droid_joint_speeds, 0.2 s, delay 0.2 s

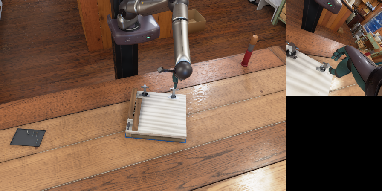R joints -33 66 -48 69 -127 -104 9, 514 123 152, -5 0 -100, -91 42 5, 32, tips 15 23 125, 24 70 125, 6 70 125, -10 40 66, -21 39 60. Torso joints 704. Base. Camera 1362 -338 1087, -64 21 -74, 31 95 1

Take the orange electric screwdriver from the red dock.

[-0.02, -0.09, -0.03, 0.02, -0.04, -0.07, 0.01, 0.67, 0.000, 0.000, 0.000, 0.000, 0.000, 0.000, 0.000, 0.000, 0.000, 0.000, 0.000, 0.000, 0.000, 0.000, 0.000, 0.000, 0.000, 0.000, 0.00]
